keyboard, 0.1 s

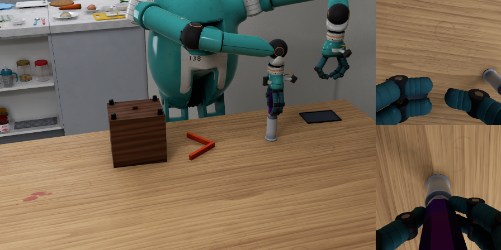R 311 768 1654, 0 100 -3, 23 -3 -97, 22, tips 0 -20 145, 12 18 146, -12 20 147. L 504 640 1639, 0 100 0, -94 0 -35, 11, tips 0 15 129, 12 -14 130, -12 -14 130. Base. Camera 1650, -1 45 89, 100 1 0

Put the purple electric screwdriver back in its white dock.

R> z4 thumb 0 -1 0 index 0 1 0 middle 0 1 0 L> x1
